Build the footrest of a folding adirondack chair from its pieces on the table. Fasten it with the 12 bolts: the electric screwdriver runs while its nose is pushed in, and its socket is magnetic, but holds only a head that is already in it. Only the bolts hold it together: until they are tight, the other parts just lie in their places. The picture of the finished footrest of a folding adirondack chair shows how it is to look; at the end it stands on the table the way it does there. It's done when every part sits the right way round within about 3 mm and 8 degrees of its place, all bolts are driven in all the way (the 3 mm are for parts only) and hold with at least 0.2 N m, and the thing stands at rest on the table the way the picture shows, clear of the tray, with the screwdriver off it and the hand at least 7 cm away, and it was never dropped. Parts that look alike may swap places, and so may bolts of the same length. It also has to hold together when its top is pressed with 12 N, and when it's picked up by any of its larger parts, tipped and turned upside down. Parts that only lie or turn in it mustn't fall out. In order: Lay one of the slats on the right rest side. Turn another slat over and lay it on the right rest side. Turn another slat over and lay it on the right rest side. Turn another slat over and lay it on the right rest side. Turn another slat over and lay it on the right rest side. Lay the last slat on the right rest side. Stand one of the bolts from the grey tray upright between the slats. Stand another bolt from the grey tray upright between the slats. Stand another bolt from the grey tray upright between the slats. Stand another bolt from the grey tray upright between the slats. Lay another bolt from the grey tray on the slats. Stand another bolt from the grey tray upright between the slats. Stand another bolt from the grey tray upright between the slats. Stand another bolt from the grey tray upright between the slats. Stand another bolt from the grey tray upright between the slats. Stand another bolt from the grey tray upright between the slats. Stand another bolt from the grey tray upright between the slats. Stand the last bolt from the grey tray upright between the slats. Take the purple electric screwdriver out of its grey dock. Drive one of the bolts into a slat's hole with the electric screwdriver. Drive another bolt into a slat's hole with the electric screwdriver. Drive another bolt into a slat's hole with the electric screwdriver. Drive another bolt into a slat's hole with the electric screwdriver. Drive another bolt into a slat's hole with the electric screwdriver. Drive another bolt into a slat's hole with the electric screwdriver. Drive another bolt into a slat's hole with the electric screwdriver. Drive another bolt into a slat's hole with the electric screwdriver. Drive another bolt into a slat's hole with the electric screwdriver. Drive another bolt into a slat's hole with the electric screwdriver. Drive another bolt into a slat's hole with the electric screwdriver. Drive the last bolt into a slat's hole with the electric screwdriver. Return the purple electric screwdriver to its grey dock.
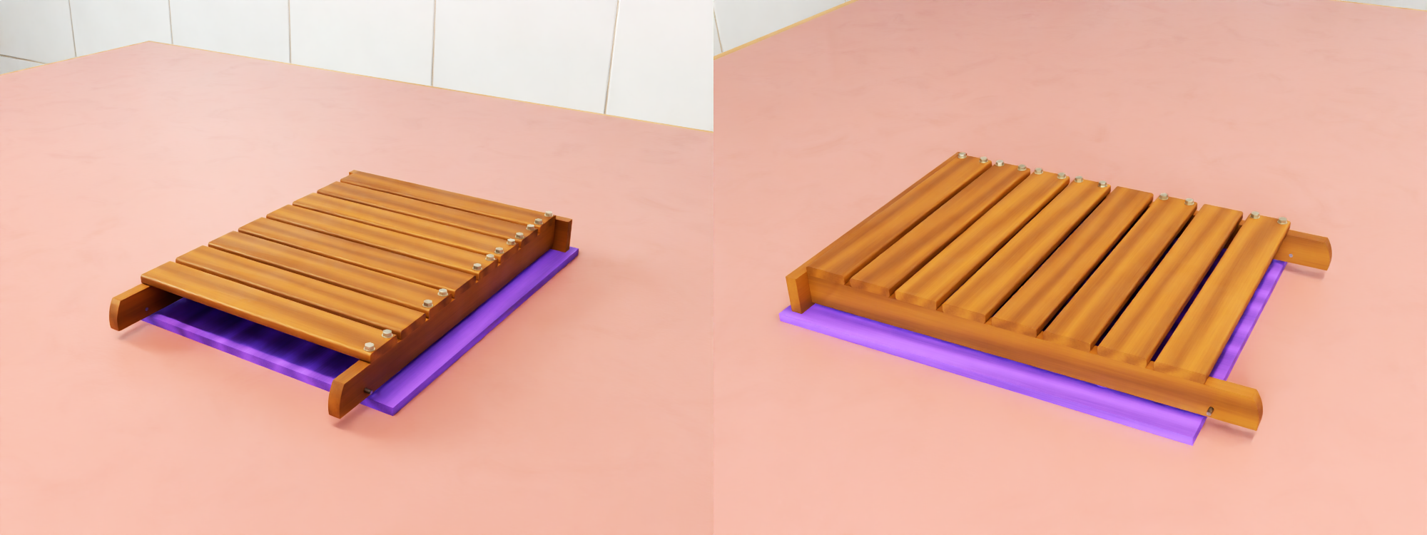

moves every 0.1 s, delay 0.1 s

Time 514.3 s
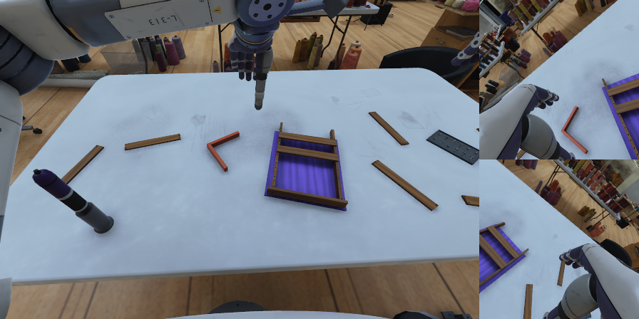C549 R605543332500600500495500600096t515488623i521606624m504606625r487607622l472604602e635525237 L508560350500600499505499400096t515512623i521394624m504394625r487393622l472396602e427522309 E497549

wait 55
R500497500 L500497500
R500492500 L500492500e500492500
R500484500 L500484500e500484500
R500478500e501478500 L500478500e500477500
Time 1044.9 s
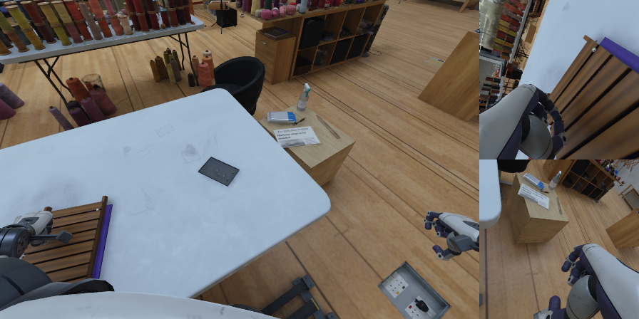C549 R628640297500600500521500598027t516518607i516576607m506544575r490540566l479539559e619601191 L350658305461592490525501403000t518459606i519446607m507455562r490457556l478458551e394609206 E512549

L501500500499501502500
hold
L500500500t500495498
hold
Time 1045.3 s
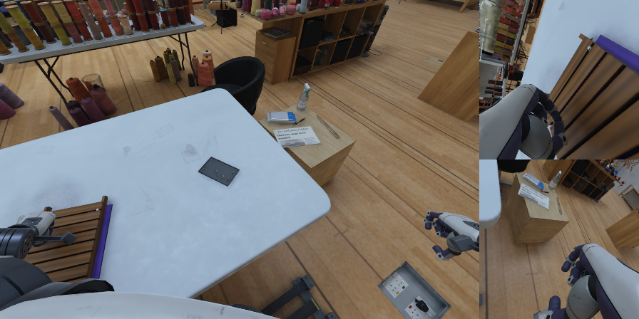C549 R628640297500600500521500598027t516518607i516576607m506544575r490540566l479539559e619601191 L351658305458590489524500403000t518459606i519446607m507455562r490457556l478458551e395610206 E512549

hold
hold
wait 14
L500503500
L500508501
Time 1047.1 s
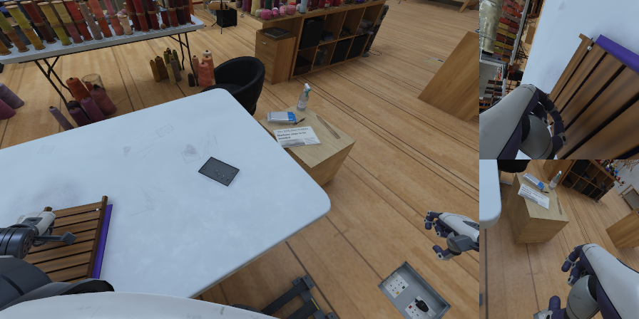C549 R628640297500600500521500598027t516518607i516576607m506544575r490540566l479539559e619601191 L351658305458590489524500403000t518459606i519446607m507455562r490457556l478458551e395610206 E512549

L500511501
L500510501
L500508500
L500506500
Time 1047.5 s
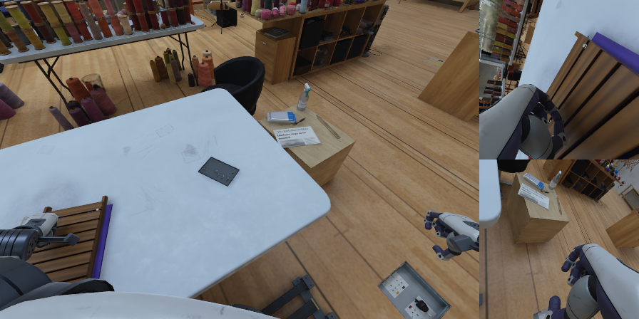C549 R628640297500600500521500598027t516518607i516576607m506544575r490540566l479539559e619601191 L351662305458590489524499403000t518459606i519446607m507455562r490457556l478458551e395611207 E512549

hold
hold
L500501500
hold
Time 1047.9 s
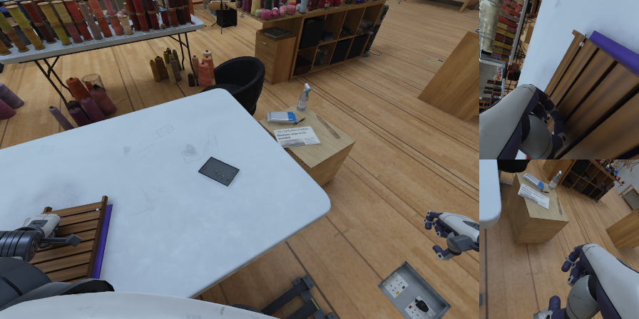C549 R628640297500600500521500598027t516518607i516576607m506544575r490540566l479539559e619601191 L351663305458590489524500403000t518459606i519446607m507455562r490457556l478458551e396611207 E512549

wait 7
L500501500
hold
hold
hold
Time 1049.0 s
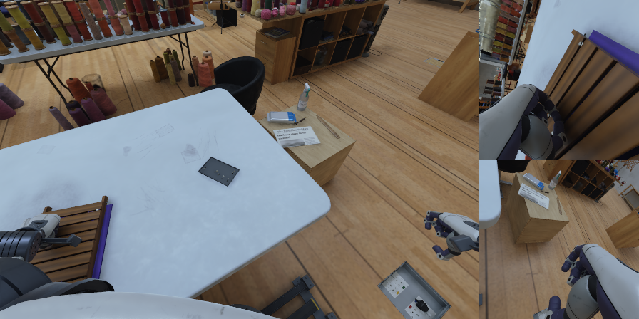C549 R628640297500600500521500598027t516518607i516576607m506544575r490540566l479539559e619601191 L351663305458590489524500403000t518459606i519446607m507455562r490457556l478458551e396612207 E512549

hold
hold
hold
hold
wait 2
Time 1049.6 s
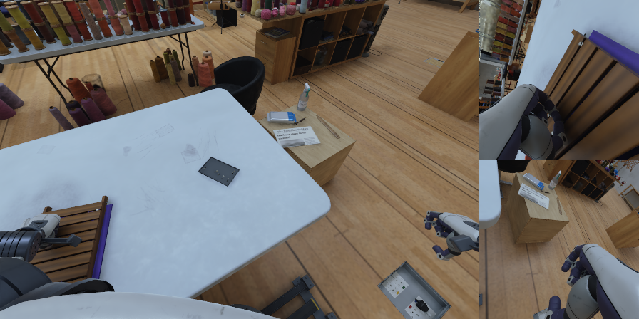C549 R628640297500600500521500598027t516518607i516576607m506544575r490540566l479539559e619601191 L351664305458590489524500403000t518459606i519446607m507455562r490457556l478458551e396612207 E512549

L500501500
hold
hold
hold
hold
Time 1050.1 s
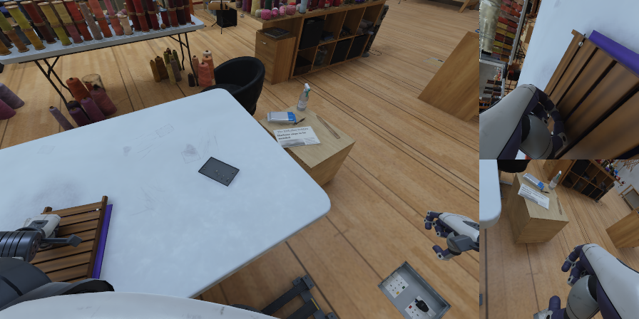C549 R628641297500600500521500598027t516518607i516576607m506544575r490540566l479539559e619601191 L351664305458590489524500403000t518459606i519446607m507455562r490457556l478458551e396612207 E512549

hold
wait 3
Lt500498499i500503499
Lt500501500i500501500
Lt500502500i500498500
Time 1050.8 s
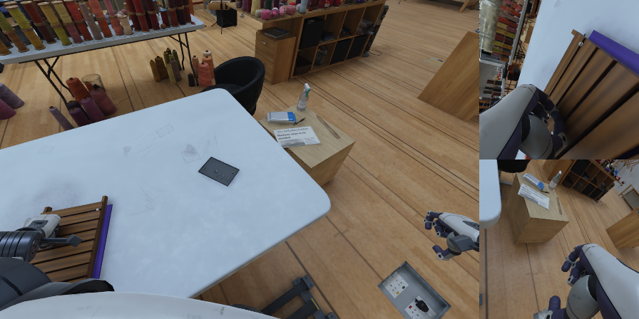C549 R628641297500600500521500598027t516518607i516576607m506544575r490540566l479539559e619601191 L351664305458590489524500403000t518459606i519446607m507455562r490457556l478458551e396612207 E512549

Lt500504500i499495500
Lt500507500i499492500m500501503r500501502l500501501
Lt500507501i499492501m500502507r500500504l501502505
Lt500506501i499494501m500502507r500501504l500501503
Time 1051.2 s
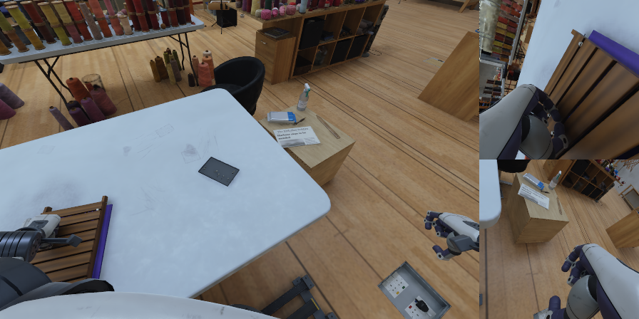C549 R628641297500600500521500598027t516518607i516576607m506544575r490540566l479539559e619601191 L351664305458590489524500403000t518462606i518442607m507455563r490457556l478458551e396612207 E512549

Li499496501m499501507r500503504l501501505
Lm499500505r500503504l501501504
Lr500502504
Lr500500502l500501502
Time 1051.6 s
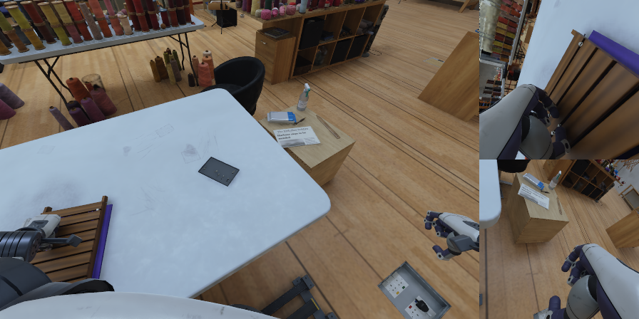C549 R628641297500600500521500598027t516518607i516576607m506544575r490540566l479539559e619601191 L351664305458590489524500403006t517468606i518436607m506457572r490460563l479461557e396612207 E512549

Li500500501m500500501r500500502l500500502
Li500501501
Lr500500502
Lt500499500i500502501
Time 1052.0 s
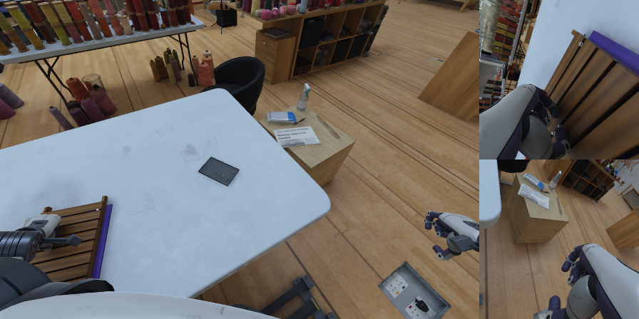C549 R628641297500600500521500598027t516518607i516576607m506544575r490540566l479539559e619601191 L351663305458590489524500403007t517468607i518436608m506457573r490460565l479461560e396612207 E512549

Lm500499501
hold
L500502499500500500500i500502500
hold
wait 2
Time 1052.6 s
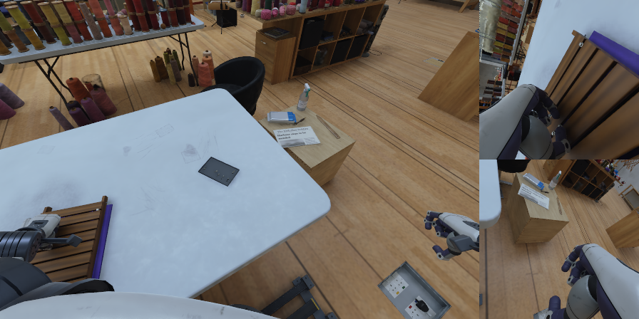C549 R628641297500600500521500598027t516518607i516576607m506544575r490540566l479539559e619601191 L351663305458590490524500403005t518467606i518438608m506456574r490460566l479461560e396612207 E512549

hold
Li500502500
hold
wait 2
Li500501500
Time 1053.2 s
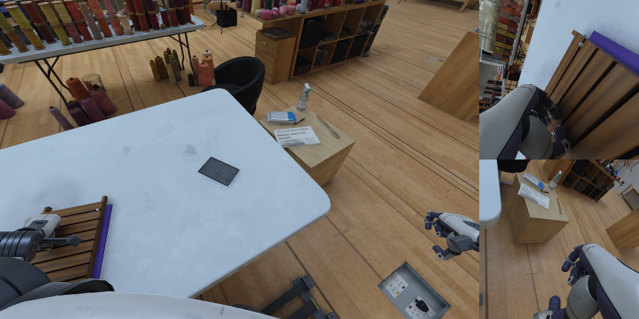C549 R628641297500600500521500598027t516518607i516576607m506544575r490540566l479539559e619601191 L351663305458590490524500403005t517467606i518439608m506456574r490460566l479461560e396612207 E512549

hold
hold
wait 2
Li500500499
hold
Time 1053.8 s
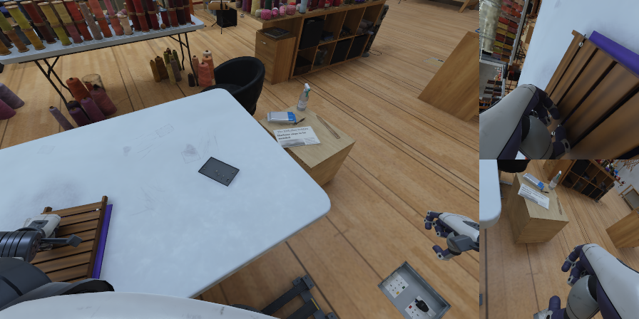C549 R628641297500600500521500598027t516518607i516576607m506544575r490540566l479539559e619601191 L351663305458590490524500403005t517467606i518439608m506456574r490460566l479461560e396612207 E512549

L500501500
hold
Li500500501
hold
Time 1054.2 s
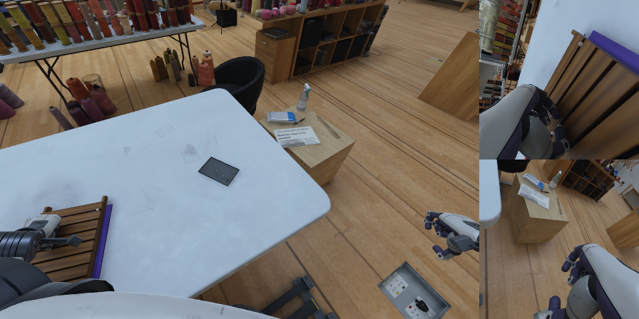C549 R628640297500600500521500598027t516518607i516576607m506544575r490540566l479539559e619601191 L351664305458590489524500403004t517467606i518439607m506456574r490460566l479461560e396612207 E512549

hold
hold
hold
hold
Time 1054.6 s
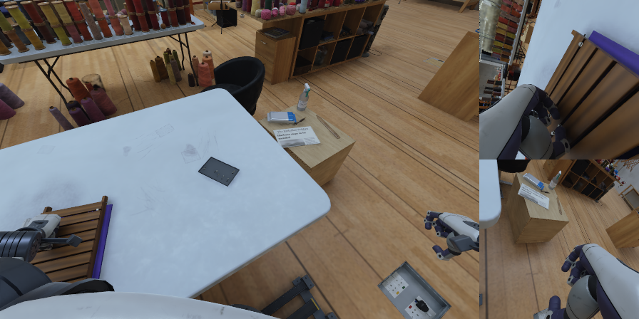C549 R628641297500600500521500598027t516518607i516576607m506544575r490540566l479539559e619601191 L351664305458590489524500403004t517467606i518439607m506456574r490460566l479461560e396612207 E512549

hold
Li499499501
hold
L499500500t500503501i499496501
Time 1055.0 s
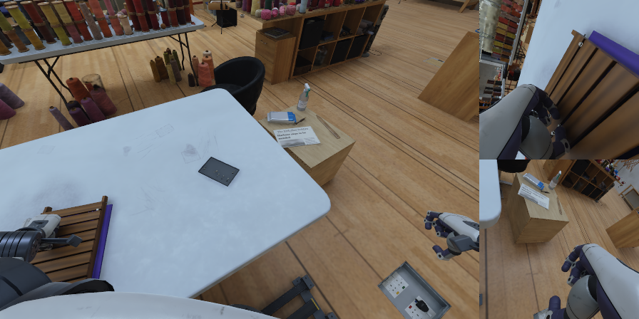C549 R628641297500600500521500598027t516518607i516576607m506544575r490540566l479539559e619601191 L351664305458590489524500403004t517467606i518439608m506456574r490460566l479461560e396612207 E512549

L499497500t500503500i499495501
L500493500
L505488503500499500500i500499500
L512486508501498499500i500502499
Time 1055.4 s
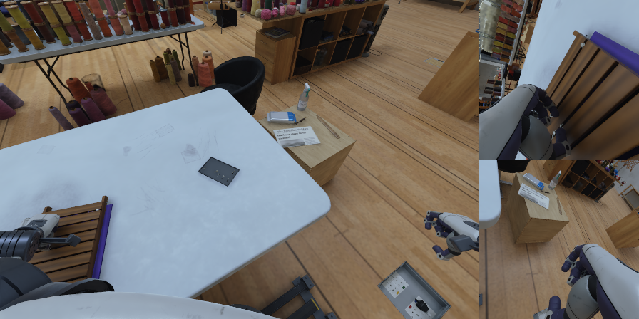C549 R628640297500600500521500598027t516518607i516576607m506544575r490540566l479539559e619601191 L351661305458590489525500403010t517470606i517434609m506456574r490460566l479461560e396611207 E512549

L524491518502495497500
L536497526503492496500t500499500
L543501532503490496500t500497499i500503499m500500499r500499499l500500499
L545501533503490496500t501495498i501504498m500500497r500500497l500500497
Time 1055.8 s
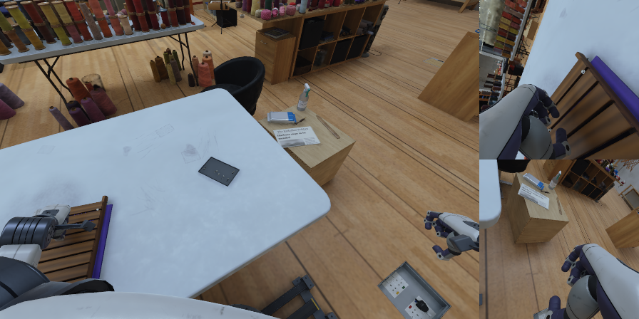C549 R628640297500600500521500598027t516518607i516576607m506544575r490540566l479539559e619601191 L362659312463592489532502405008t517469606i518436608m506456574r490460566l479461560e399616211 E512549

L545500531504490495500t501494498i501505498m500500497l501500497
R500500500 L546500530504490495500t500497499i500503499m500500497r500500497
L547500529503490495500t500498500i500503500m500500497r500500497l501499498
L547500530503490496500t499504502i499497502m500500502r500500502l500500502
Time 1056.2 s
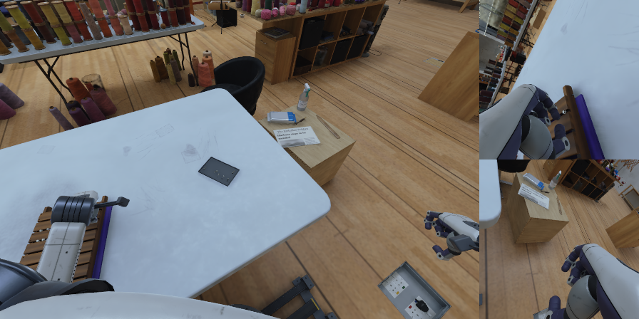C549 R628640297500600500521500598027t516518607i516576607m506544575r490540566l479539559e619601191 L380659325470595489545504411000t518464604i518441606m506456570r490460563l479461557e409628225 E512549

L547501531503490496500m500501504r500499503l500500502
L547502531504490495500i500497501l500501502
L547502532504490495500m500500502r500500502l500500502e521509536
L546502531503490495500m500499501e514505536
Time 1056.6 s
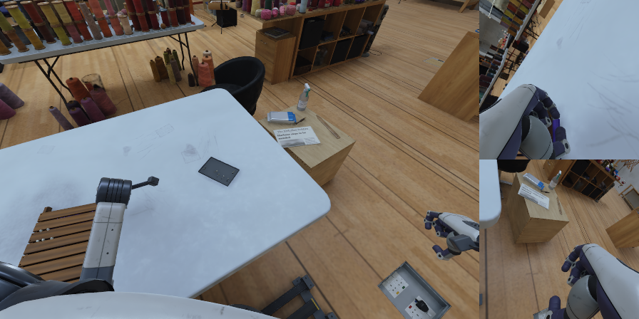C549 R628640297500600500521500598027t516518607i516576607m506544575r490540566l479539559e619601191 L399660337478597490557504418005t517468606i518438608m506457574r491459565l479461558e422636239 E512549

L543501530503491496500l500500501e508501536
L544501530503491495500e510500535
L546502530504490495500e509498537
L548503531504490495500e516498538
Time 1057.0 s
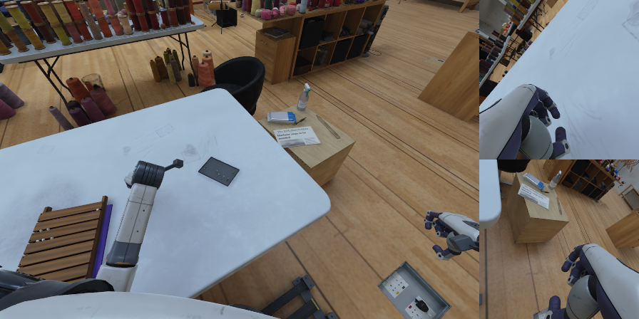C549 R628640297500600500521500598027t516518607i516576607m506544575r490540566l479539559e619601191 L419661350486599492569504428006t517468606i518438608m506456574r491460566l479461560e428636257 E512549

L547502531503490495500e517496538
L547501532503490495500e515493540
L546501531504490495500e509489541
L544502531504490495500e514488539
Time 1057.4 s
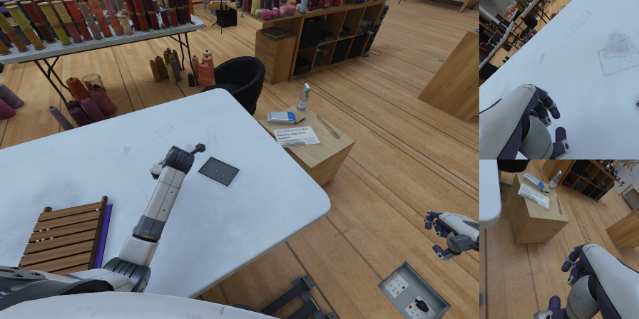C549 R628640297500600500521500598027t516518607i516576607m506544575r490540566l479539559e619601191 L438661363493600495579502438006t517468606i518438608m506456574r491460566l479461560e433634273 E512549

L541501529503491496500
L539501527503492496500
L533501520502494496500
L525501515502495497500
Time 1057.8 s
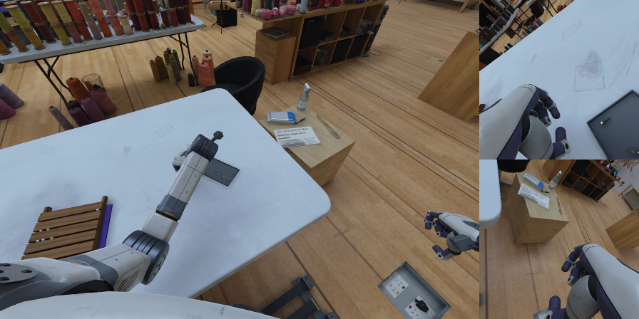C549 R628641297500600500521500598027t516518607i516576607m506544575r490540566l479539559e619601191 L451662372498600498585501447006t517468606i518438608m506456574r491460566l479461560e441631282 E512549

L516500509502497498500
L510500506501498499500
L505500503
L503501502500499500500
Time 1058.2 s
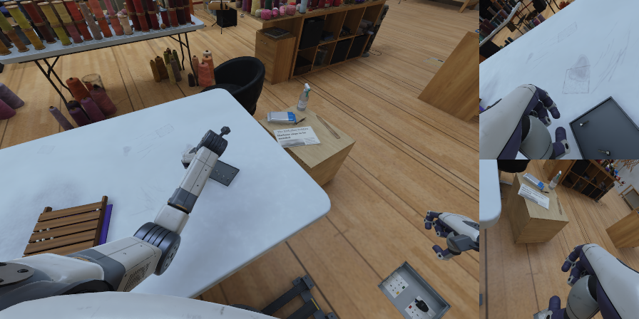C549 R628640297500600500521500598027t516518607i516576607m506544575r490540566l479539559e619601191 L458662376500600499587499451006t517468606i518438608m506456574r491460566l479461560e448628287 E512549

hold
hold
hold
hold
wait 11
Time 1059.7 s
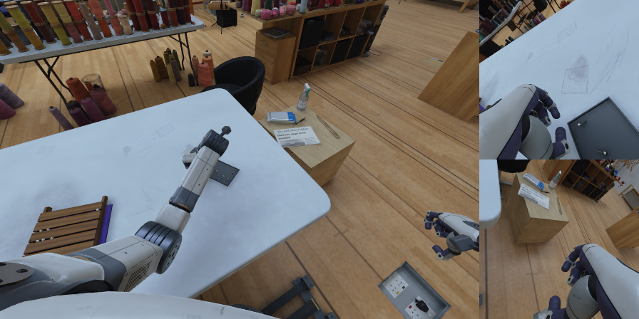C549 R628641297500600500521500598027t516518607i516576607m506544575r490540566l479539559e619601191 L458662376500600499587499451006t517468606i518438608m506456574r491460566l479461560e449628287 E512549

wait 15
L501501501500502500500i499501500
L502504504501506500500
L504508507501511501500t500498499i500502499e490501500
L506512510501516502500t500499500i500501500e482499502
L507514511501516502500e480497504
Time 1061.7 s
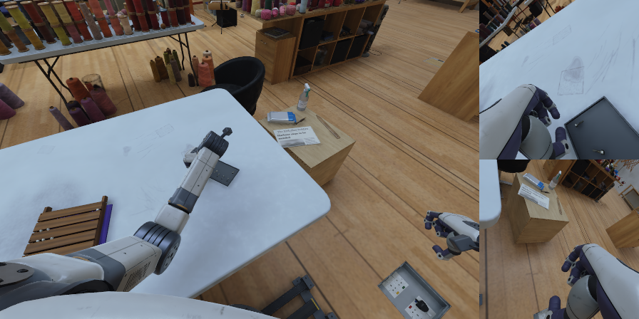C549 R628641297500600500521500598027t516518607i516576607m506544575r490540566l479539559e619601191 L459664378500600500583500445005t517468606i518438608m506456574r491460566l479461560e447628287 E512549

L507512509501513501500e484497504
L505511505501508500500e488498503
L503510502
L500509501e493498502
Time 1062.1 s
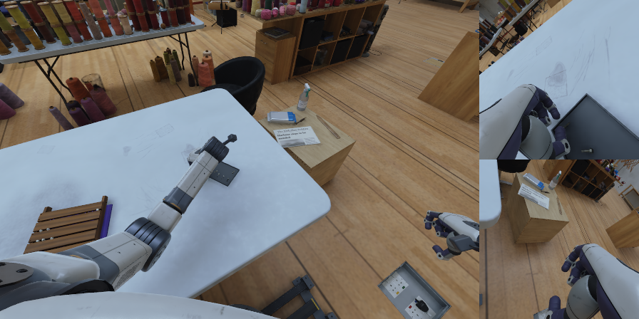C549 R628640297500600500521500598027t516518607i516576607m506544575r490540566l479539559e619601191 L462669381498600502572503431005t517467606i518439608m506456574r491460566l479461560e441627289 E512549

L500506500
L500504500e493498503
L503503498t501498499i501503499m500500499r499500499l500500499
L505503496t501495498i501505498m500500497r500500497l500500497
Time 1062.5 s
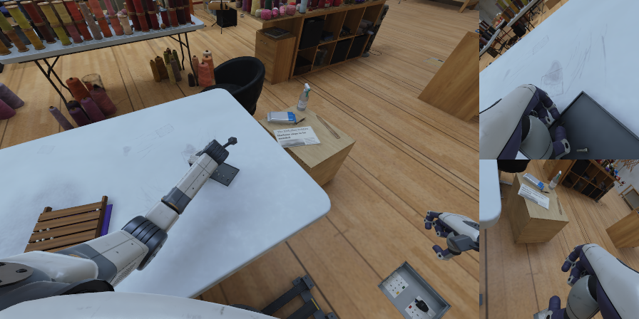C549 R628640297500600500521500598027t516518607i516576607m506544575r490540566l479539559e619601191 L462672381498600502572503430005t517467606i518439608m506456574r491460566l479461560e439626290 E512549

L506502494t501494497i501506497m500500497r500500497l501500497e498500498
L506502494i500505498m500500497r500500497
L503501496t500497499i500503499m500500497r500500497l501499497e494498502
L502501498t500499501m500500497r500500497
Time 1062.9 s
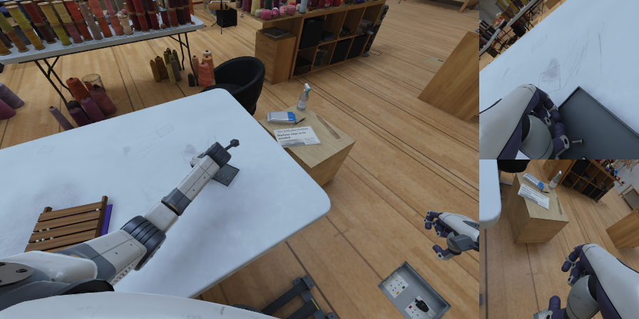C549 R628641297500600500521500598027t516518607i516576607m506544575r490540566l479539559e619601191 L464673379498600502572503430000t518462604i519445605m506457571r490460563l479461557e438627289 E512549

L500502499t499504503i499495503m500501503r500499504l500500502
Lr499499504l500501503
L500503500t499502501i499496503m500500505r500500504l500501504
Lt500498499i500501501m500499501r500500501
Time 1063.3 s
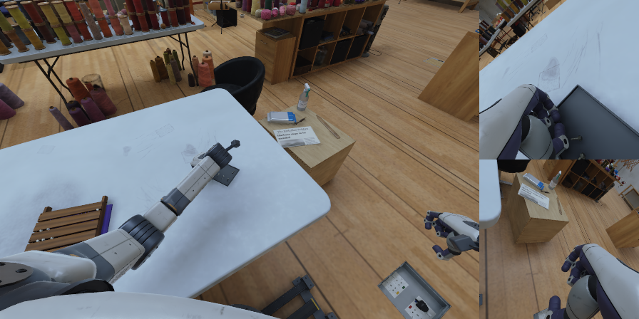C549 R628640297500600500521500598027t516518607i516576607m506544575r490540566l479539559e619601191 L464673379498600502572503430000t518463606i519444606m506458572r490460564l479461557e437626290 E512549

Lt501494498i501504500m500499498r500500498l500499498
Lt501494498i501505499m500500497r500500497l501500497
Lt500497499i500502500m500500497r500500497l501500497
L500503498t500497499i500502500m500500497r500500497l500500498
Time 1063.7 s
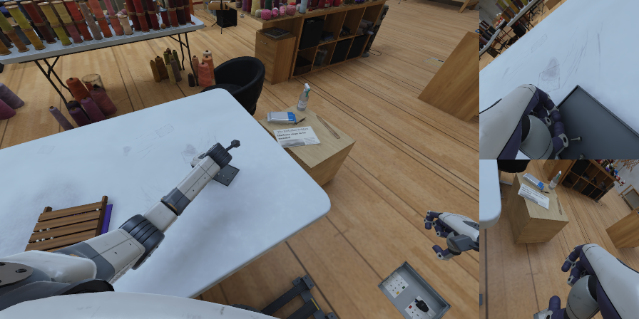C549 R628640297500600500521500598027t516518607i516576607m506544575r490540566l479539559e619601191 L464673379498600502572503430000t518459604i520447606m506457571r490460563l479461556e437626290 E512549

L500502499t500497499i500502500m500500497r500500497l500500498
Li500503499m500500497r500500497l500500498
Lt500496498m500500497r500500497l500499498
Lm500500497l500499498
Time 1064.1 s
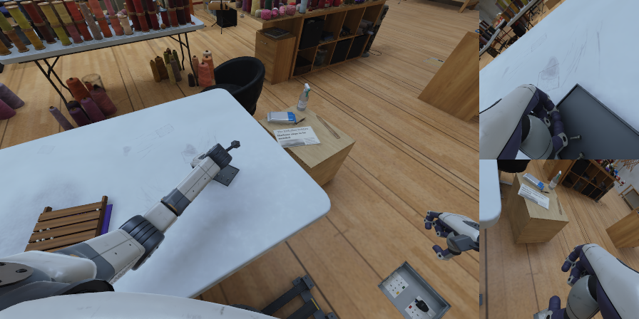C549 R628640297500600500521500598027t516518607i516576607m506544575r490540566l479539559e619601191 L464673379498600502572503430000t518459605i519448606m507457567r490460560l479461554e437626290 E512549

L500501500m500500497r500499498l500499498
L500498500m500499498
L500495500i501503499m500499498l500499499
L500492500m500499499r499499499l500499499
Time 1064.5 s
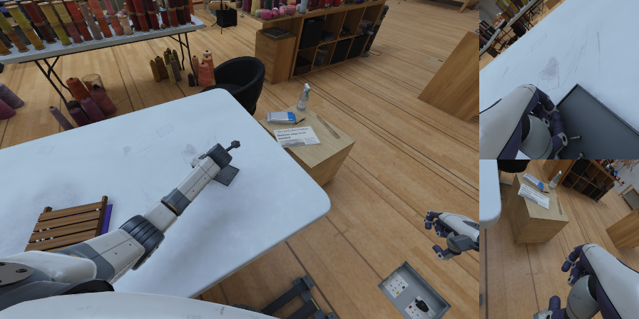C549 R628640297500600500521500598027t516518607i516576607m506544575r490540566l479539559e619601191 L464673379498600502572503430000t518459605i519447606m507456564r491459557l478459552e437626290 E512549

L499491500m500499499
L499492501t501496498r499499499
L499495501r500498499
hold
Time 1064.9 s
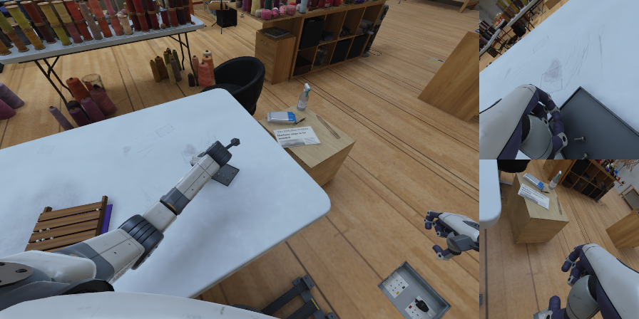C549 R628640297500600500521500598027t516518607i516576607m506544575r490540566l479539559e619601191 L464670379498600502572503430000t518459605i520448606m507455563r490458556l478458551e437626290 E512549

L500499500i500504499
hold
hold
Lt500495498
hold
hold
Lt501495497i501504498
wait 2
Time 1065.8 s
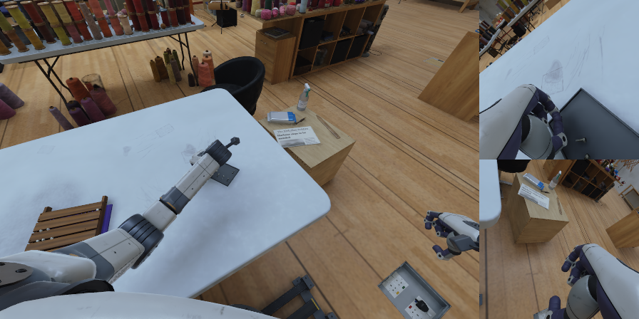C549 R628640297500600500521500598027t516518607i516576607m506544575r490540566l479539559e619601191 L464669379498600502572503430000t518459606i520448607m507455563r490457556l478458551e437626290 E512549

hold
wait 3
L500495500t501497498i500502498m500501502r500501501l500500501
L499488500500499500500t500501500i499499500m500501507r500502504l501503503
L495485498500494499500t500508501i499492501m500501507r500501506l501502505e498497504
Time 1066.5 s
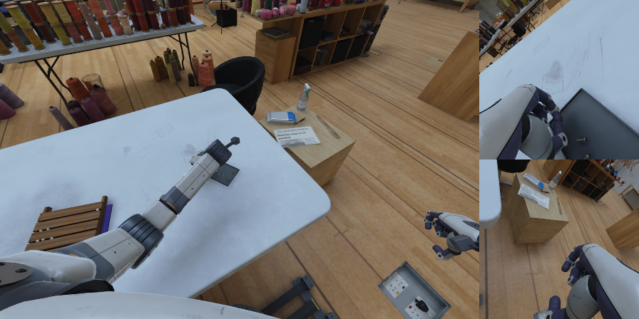C549 R628640297500600500521500598027t516518607i516576607m506544575r490540566l479539559e619601191 L464667379498600502572503431000t518459605i520447607m507456565r490458557l478459552e437626290 E512549

L490488496499488499500t500509501i499491501m500500506r500502508l501502507
L488492495499485499500i499493501m500500506
L489494495499486499500l500500503
L492495496499489499500i499499500r500500502
